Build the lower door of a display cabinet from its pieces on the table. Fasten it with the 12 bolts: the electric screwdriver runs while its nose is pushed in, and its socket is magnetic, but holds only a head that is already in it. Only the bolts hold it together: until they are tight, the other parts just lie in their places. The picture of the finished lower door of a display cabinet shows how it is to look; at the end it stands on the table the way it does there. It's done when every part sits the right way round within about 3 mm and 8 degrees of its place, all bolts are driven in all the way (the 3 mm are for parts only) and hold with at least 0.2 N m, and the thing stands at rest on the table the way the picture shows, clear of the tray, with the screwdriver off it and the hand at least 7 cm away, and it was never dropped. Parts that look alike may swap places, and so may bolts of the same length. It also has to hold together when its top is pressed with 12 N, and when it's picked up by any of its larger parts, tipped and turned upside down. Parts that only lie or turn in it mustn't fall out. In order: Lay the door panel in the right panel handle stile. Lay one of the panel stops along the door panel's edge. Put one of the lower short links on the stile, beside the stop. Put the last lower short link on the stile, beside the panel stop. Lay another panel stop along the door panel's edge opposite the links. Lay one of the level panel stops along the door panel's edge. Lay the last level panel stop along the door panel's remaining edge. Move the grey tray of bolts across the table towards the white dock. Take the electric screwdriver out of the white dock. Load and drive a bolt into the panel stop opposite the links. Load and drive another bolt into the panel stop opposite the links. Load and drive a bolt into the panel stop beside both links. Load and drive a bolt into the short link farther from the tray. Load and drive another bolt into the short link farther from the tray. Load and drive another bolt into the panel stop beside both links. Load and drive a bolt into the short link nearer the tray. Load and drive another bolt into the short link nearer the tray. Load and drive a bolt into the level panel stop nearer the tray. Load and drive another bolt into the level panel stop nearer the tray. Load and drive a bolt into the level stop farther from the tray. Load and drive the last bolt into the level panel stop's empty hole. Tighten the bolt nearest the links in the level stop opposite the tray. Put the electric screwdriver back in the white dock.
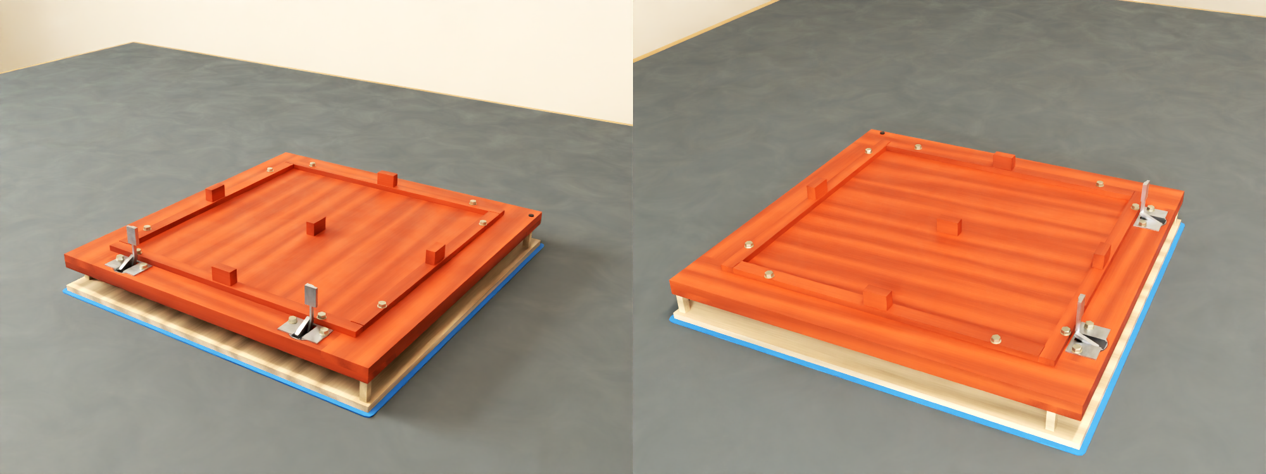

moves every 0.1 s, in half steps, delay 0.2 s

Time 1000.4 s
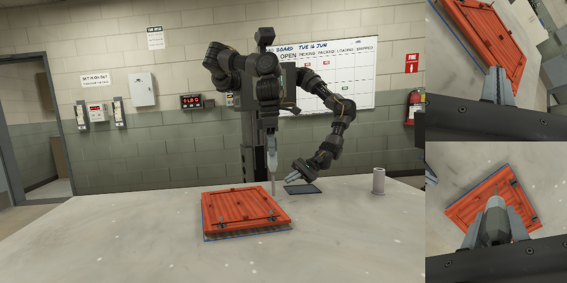C510 R549545421501600499472500404034e509452463 L572587458408526469460450577002e669520508

L482492491442508503500
L488492493461506503500
L495496498479502501500
L497498499491500500500
L500500500
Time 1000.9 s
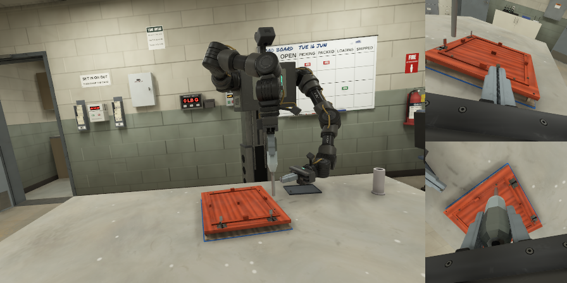C510 R549545421501600499472500404034e509452463 L567585455405507470470500595002e653532515

hold
hold
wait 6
R503496505
R508492516
R517486532
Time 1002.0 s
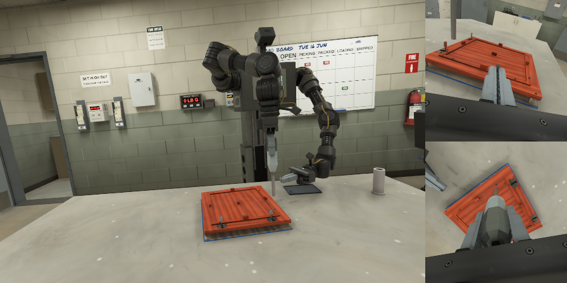C510 R549545421501600499472500404034e509452463 L567585455405507470470500595002e653532515

R530478550
R538472566
R540470576
R542470580
R545468581
